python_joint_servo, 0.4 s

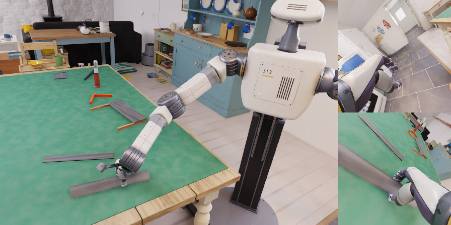R joints 57 28 -56 42 32 -107 135, 588 -442 14, -1 -3 -100, -63 -77 3, 30, tips 16 25 123, 23 70 124, 6 70 124, -10 40 62, -21 39 56. L joints -15 52 11 123 56 -42 -1, 498 331 163, 40 -15 -91, -85 31 -42, 36, tips 15 -22 125, 24 -72 125, 7 -72 125, -10 -40 66, -21 -39 59. Torso joints 694. Base. Camera 1173 46 733, -79 -40 -46, -48 88 6
right.servo_j([0.994, 0.494, -0.974, 0.728, 0.560, -1.872, 2.362])
right.gripper.move(0.030)
right.move_thumb(0.016, 0.025, 0.123)
right.move_index(0.023, 0.070, 0.124)
right.move_middle(0.006, 0.070, 0.124)
right.move_ring(-0.010, 0.040, 0.062)
right.move_little(-0.021, 0.039, 0.056)
left.servo_j([-0.255, 0.907, 0.195, 2.143, 0.974, -0.729, -0.011])
left.gripper.move(0.036)
left.move_thumb(0.015, -0.022, 0.125)
left.move_index(0.024, -0.072, 0.125)
left.move_middle(0.007, -0.072, 0.125)
left.move_ring(-0.010, -0.040, 0.066)
left.move_little(-0.021, -0.039, 0.059)
torso.move(0.694)
base.move(0.000, 0.000, 0.000)

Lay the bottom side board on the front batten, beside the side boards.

right.servo_j([1.013, 0.461, -0.982, 0.682, 0.550, -1.871, 2.357])
right.gripper.move(0.024)
right.move_thumb(0.015, 0.029, 0.123)
right.move_index(0.023, 0.068, 0.124)
right.move_middle(0.006, 0.068, 0.124)
right.move_ring(-0.010, 0.041, 0.061)
right.move_little(-0.021, 0.040, 0.056)
left.move_index(0.024, -0.073, 0.125)
